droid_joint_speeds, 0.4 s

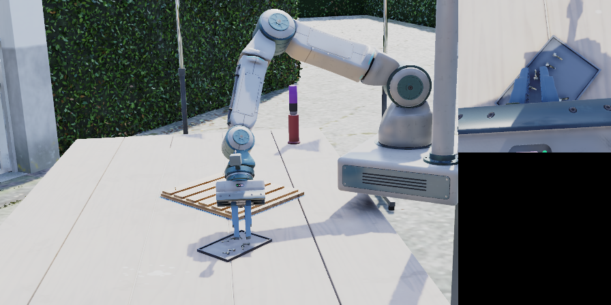R joints -26 63 44 102 1 13 103, 256 551 36, -34 54 -77, 85 53 0, 14. Torso joints 507. Base. Camera -453 1706 574, 52 -82 -25, -85 -53 -4

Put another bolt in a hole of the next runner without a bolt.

[-0.01, 0.05, -0.01, 0.00, 0.02, -0.09, 0.00, 0.91, 0.000, 0.000, 0.000, 0.000]
